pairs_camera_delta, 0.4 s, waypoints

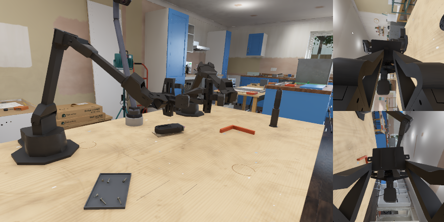R 70 -68 833, 66 -14 74, 5 -97 -23, 57. L 94 -67 855, -100 0 -9, -2 97 25, 17. Camera 337, 4 -97 -23

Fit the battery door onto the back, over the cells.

R: position x=+0 y=+0 z=+0 rotation rx=-0.1 ry=-0.1 rz=+0.0 grip=-4 | L: position x=+0 y=-1 z=-1 rotation rx=+0.0 ry=-0.1 rz=+0.2 grip=-14
